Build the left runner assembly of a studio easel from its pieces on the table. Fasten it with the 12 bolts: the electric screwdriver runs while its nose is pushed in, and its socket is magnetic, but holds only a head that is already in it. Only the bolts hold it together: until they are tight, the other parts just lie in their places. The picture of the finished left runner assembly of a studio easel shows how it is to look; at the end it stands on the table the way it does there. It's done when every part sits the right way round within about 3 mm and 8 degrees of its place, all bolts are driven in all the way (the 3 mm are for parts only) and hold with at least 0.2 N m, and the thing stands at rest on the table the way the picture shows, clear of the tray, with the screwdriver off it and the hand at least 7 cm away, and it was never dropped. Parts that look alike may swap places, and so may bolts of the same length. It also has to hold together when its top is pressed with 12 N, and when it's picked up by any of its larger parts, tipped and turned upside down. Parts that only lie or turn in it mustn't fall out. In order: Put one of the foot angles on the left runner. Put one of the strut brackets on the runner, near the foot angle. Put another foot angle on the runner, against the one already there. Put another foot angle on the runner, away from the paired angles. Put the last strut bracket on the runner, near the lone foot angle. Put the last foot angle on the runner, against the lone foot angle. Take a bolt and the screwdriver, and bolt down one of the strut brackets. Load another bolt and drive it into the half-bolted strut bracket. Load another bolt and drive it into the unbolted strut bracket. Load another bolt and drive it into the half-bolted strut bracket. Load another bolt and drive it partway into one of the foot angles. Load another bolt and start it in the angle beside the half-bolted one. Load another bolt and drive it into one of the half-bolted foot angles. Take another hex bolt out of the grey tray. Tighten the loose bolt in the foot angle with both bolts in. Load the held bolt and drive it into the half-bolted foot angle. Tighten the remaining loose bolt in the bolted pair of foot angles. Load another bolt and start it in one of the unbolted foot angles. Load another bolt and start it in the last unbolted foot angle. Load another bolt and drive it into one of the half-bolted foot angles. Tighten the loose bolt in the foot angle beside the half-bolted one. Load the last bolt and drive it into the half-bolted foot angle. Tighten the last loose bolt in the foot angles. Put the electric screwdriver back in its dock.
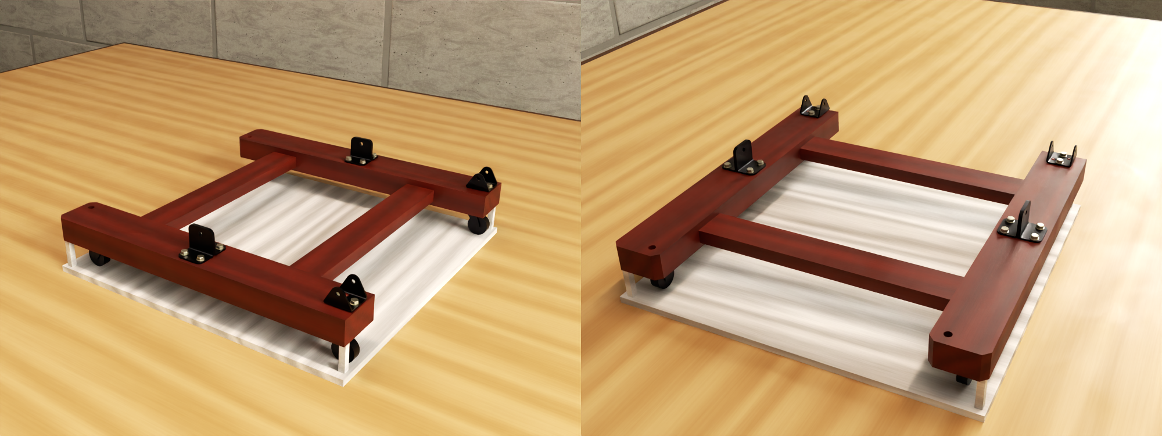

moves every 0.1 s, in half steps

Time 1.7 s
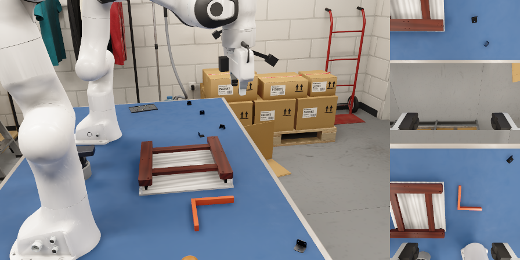C522 R525563485500600500513500401080e417486439 L537557590500600501487499599080e419492610

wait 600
R500500497 L500502500
R502500489 L494512502
R502500476 L486524505502498499492
R504498455 L476544508502498496500
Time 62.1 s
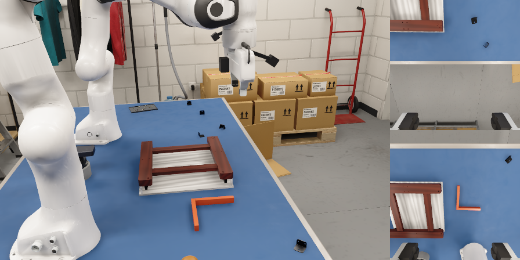C522 R525563482500600500513500401080e416486439 L536560591500600501487499599080e418492610

R507498435 L467560509501496494485
R511498420 L458574514501496494500
R511502414 L453578520501496494493
R512500412 L450582520502496493500
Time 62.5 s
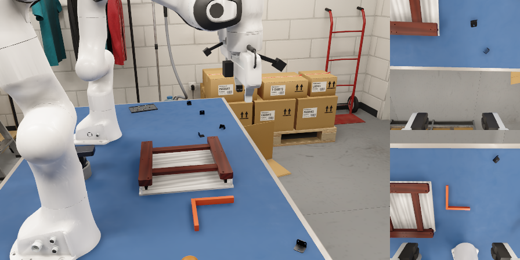C522 R527563466500600500513500401080e414486436 L528574594504600502484499599058e412489611

R510502413 L451582518502494493492
R511502414 L450582517502494493500
R512502422 L450584520500496493493
R507500442 L451584518500496493500
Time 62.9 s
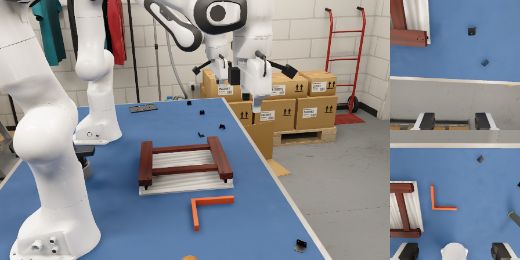C522 R530563448500600500513500401080e413486434 L517592598509600503480499598043e407488611

R504500465 L451586518501494494495
R503500483 L452584516502494493500
L451584518502496493500
L451582518501496494500
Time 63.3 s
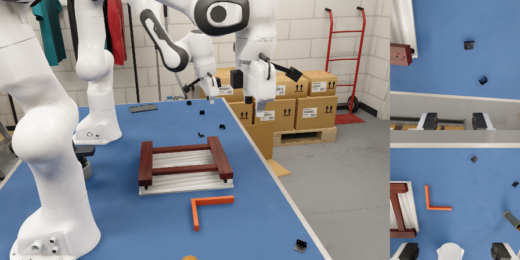C522 R530563443500600500513500401080e413486434 L508608601513599504477499597038e409489612

L451582518501496494500
L453584517502496493500
L455584516502496493500
L461578514499496496500
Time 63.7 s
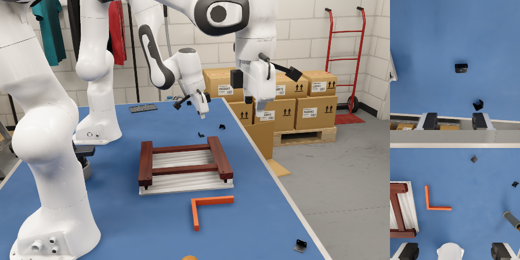C522 R530563444500600500513500401080e413486434 L497628605518598506473499596038e418492613

L470566510499496496500
L483548507
L492530503
L500514503
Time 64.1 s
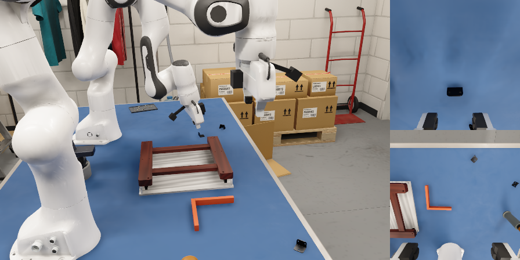C522 R530563444500600499513499401080e413486434 L493638607520598506471500596038e428497609

hold
hold
hold
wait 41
L500504500
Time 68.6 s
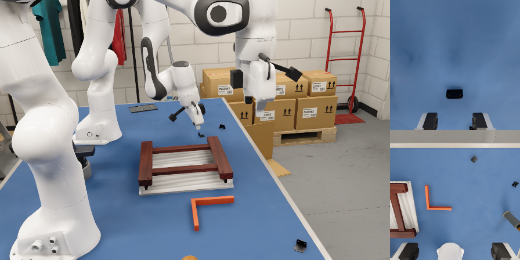C522 R530563444500600500513500401080e413486434 L493639607520598506472500596038e429497609

L502510499500498500500
L502520499
L503526500500496500500
L501528502
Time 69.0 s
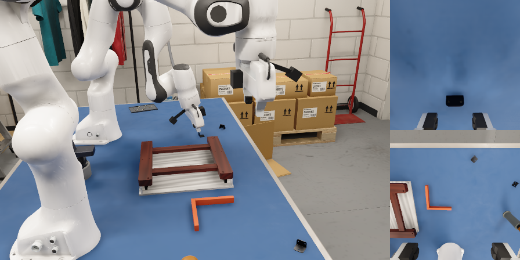C522 R530563444500600500513499401080e413486434 L493643607520598507470500595038e432500607

L503520500
L501514502
L503510500
L503510500
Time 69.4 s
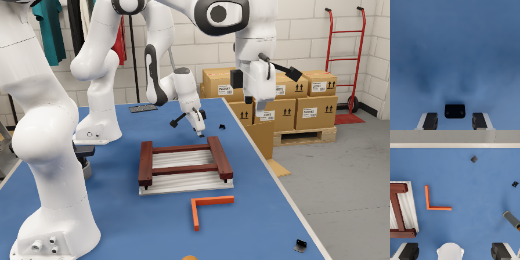C522 R530563444500600500513499401080e413486434 L493646607520598507469500595038e436502604

L503508500
L503508500
L503508500
L501510502
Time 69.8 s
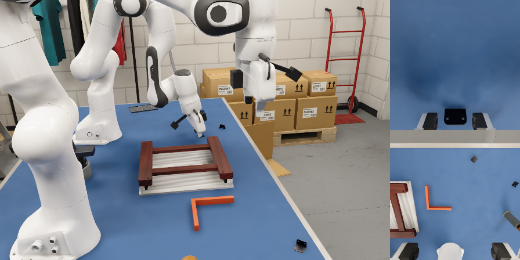C522 R530563444500600500513500401080e413486434 L494648607520598507469500595038e438504603

L501508502
L501506502
L503504500
L500504500
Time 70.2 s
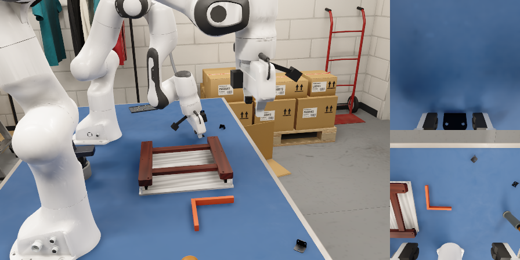C522 R530563444500600500513500401080e413486434 L494649607520598507469500595038e439505603

L500504500
L500504500
hold
hold
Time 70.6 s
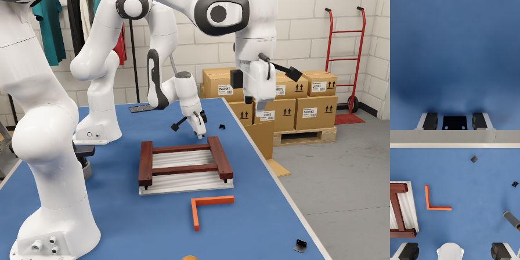C522 R530563444500600500513500401080e413486434 L494650607520598507469500595038e440506602

L500500500500500500484
hold
hold
hold
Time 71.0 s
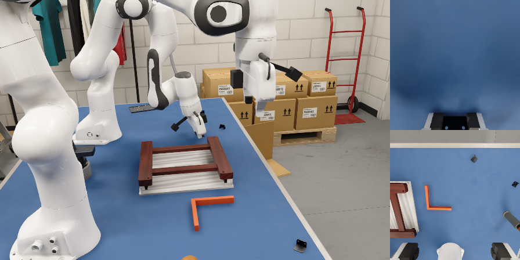C522 R530563444500600500513500401080e413486434 L494650607520598507469500595025e440506602

hold
L500500500500500500496
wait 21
R500500503500500500496 L502498499
R497502512503500500500 L502492499
R493506525508500501486 L501482494499504498500
R486514545514500502500 L501466484496512501500
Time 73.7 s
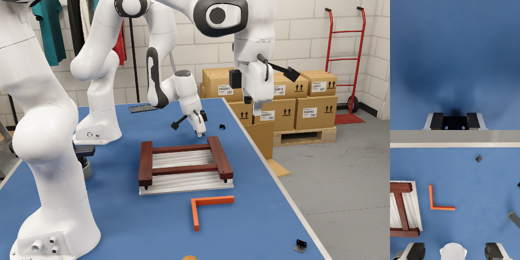C522 R529564447500600504513504401066e413486434 L494648606520598506472500596025e438504603

R481522561520500503487 L504454472491522502500
R479522565522500503500 L505452464488532501500
R481520559521500502500 L504458458487536500500
R483518555518500501488 L504462455487536500500e470484560
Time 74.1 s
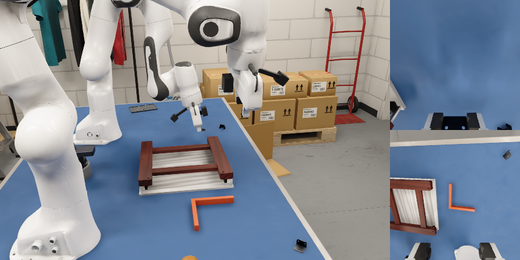C522 R525569461498598518513518403046e412486434 L496638598520598494494507600025e431498617

R483518557520500503500 L506464448484538499500
R479520563522500503500 L506466441483542497500
R480520567522500503487 L507464435481546494500e488504561
R477522577524500502500 L508462427478552491500
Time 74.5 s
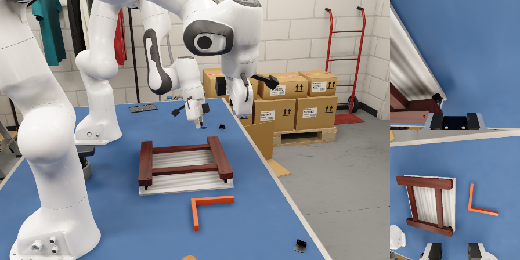C522 R521573474495594533512533407028e412486434 L497630585517596477527518595025e427497629

R473526585527500503489 L512454419477558485500
R468528588530500503500 L514450415476560481500
R468528588531500505495 L516450414473560477500
R469528590531500505500 L514452415474558475500
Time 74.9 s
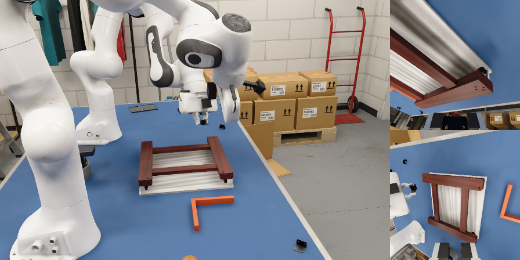C522 R515579493493585552511553416012e414486435 L499620568516588454567524570025e428504646

R472528590530500503500 L513450413473556470500
R471530589531500502500 L512450412473556467500
R473534587531500505500 L515450412472552466500
R473538585528502504500 L512456419474546465500
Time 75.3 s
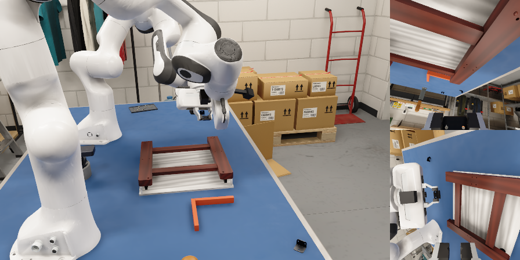C522 R509585512490572569509570429012e420486439 L502609550513574433593514533025e434519660

R473542582524502502500 L508462427475540466500
R480540570517500503500 L504472445481530474500
R486538555511500502500 L502482466488518484500
R493526538 L499492481494508492500
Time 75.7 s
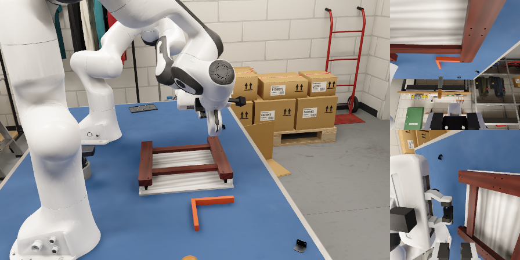C522 R505593526489563577508577437012e427488446 L503603540511563423599500514025e440532665

R495518524 L500498493
R498508511
hold
hold
R500500500
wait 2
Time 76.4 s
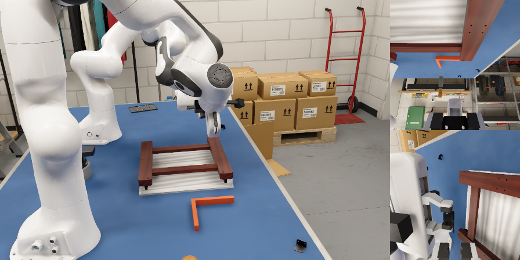C522 R505595528490563577508578437012e429489448 L503603539511563423599499514025e441533665

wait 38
R499504506
R497508512
R495516524
R498522531
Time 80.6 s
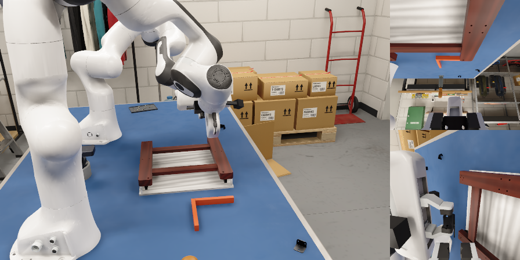C522 R504597531490563577508578437012e431489450 L503603539511563423599499513025e441533665

R497524532
R496520528
R497514520
R498510511
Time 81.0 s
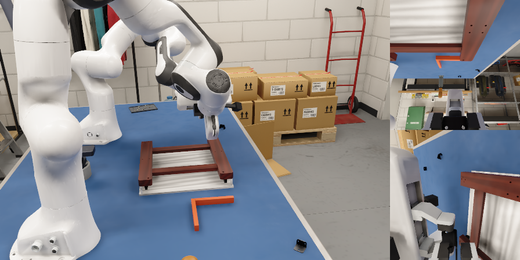C522 R504601536490563577508578437012e435491454 L503603539511563423599499513025e441533665

hold
hold
R502500499498500501488
hold
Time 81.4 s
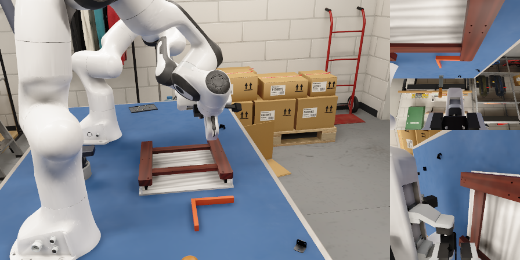C522 R504602537490563577508577437012e435492454 L503603539511563423599499513025e441533665

hold
hold
L500500500499500498500
hold
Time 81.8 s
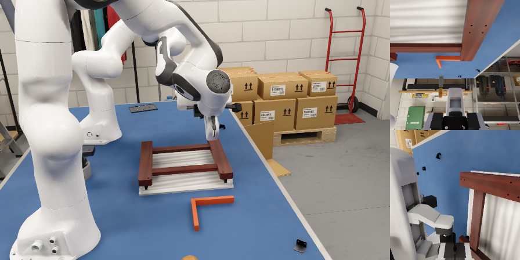C522 R504602537489564576508577437001e435492454 L503603539511563423599499513025e441533665

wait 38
L500500500500500500516
hold
hold
hold
